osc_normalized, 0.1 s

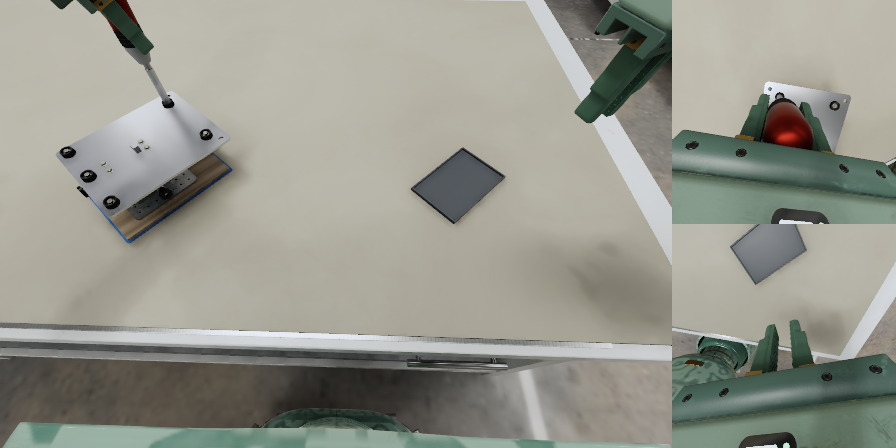R 476 -261 236, 0 0 -100, 43 -90 0, 16. L 662 310 194, 21 -19 -96, -70 -72 -1, 36. Base. Camera 201 2 449, 51 1 -86, 3 -100 0

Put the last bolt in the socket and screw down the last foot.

[0.000, 0.000, 0.000, 0.000, 0.000, 0.000, 0.71, 0.000, 0.000, 0.023, 0.000, 0.000, 0.000, 1.00, 0.000, 0.000, 0.000]
